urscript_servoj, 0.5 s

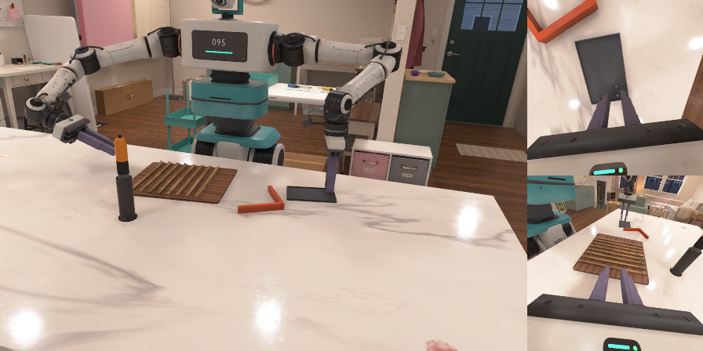R joints 70 55 -95 63 -27 83 -114, 450 -230 97, -22 87 -44, 97 24 0, 25. L joints 53 91 -77 116 -101 69 -50, 321 441 27, 0 0 -100, -98 -22 0, 24. Torso joints 340. Base. Camera 1453 561 495, -89 -26 -37, -30 95 4
servoj([1.2165, 0.9513, -1.6523, 1.1077, -0.4678, 1.4491, -1.9823]) # right
rq_move(206) # right
servoj([0.9223, 1.5833, -1.3355, 2.0267, -1.7545, 1.2037, -0.8668]) # left
rq_move(207) # left
set_torso([0.340])
set_base([0.000, 0.000, 0.0000])

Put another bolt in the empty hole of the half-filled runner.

servoj([0.9007, 1.5644, -1.3501, 2.0067, -1.7754, 1.1735, -0.8630]) # left
